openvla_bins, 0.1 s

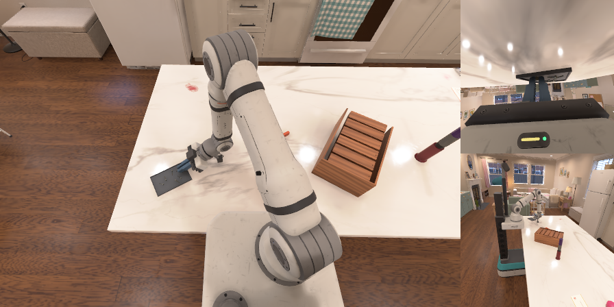R -206 62 836, -79 50 36, 28 81 -51, 6. Base. Head 0 58. Camera 759, 0 -53 -85

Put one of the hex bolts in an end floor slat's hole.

128 127 126 129 128 128 0 128 128 128 128 128
